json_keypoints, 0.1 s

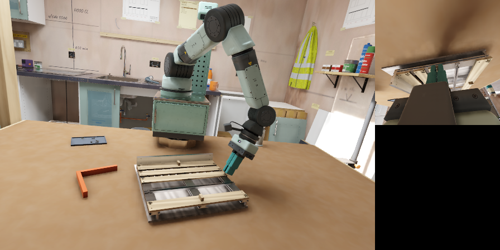R 377 177 813, 13 -39 -91, 96 29 1, 6. Camera 1062 -43 1160, -96 8 -27, 5 99 11
{"arm": {"points": [362.0, 224.0, 922.0, 364.5, 173.1, 812.6, 389.5, 180.6, 812.8]}}

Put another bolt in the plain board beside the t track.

{"arm": {"points": [362.0, 224.1, 921.0, 367.4, 173.9, 811.7, 386.6, 179.7, 811.8]}}
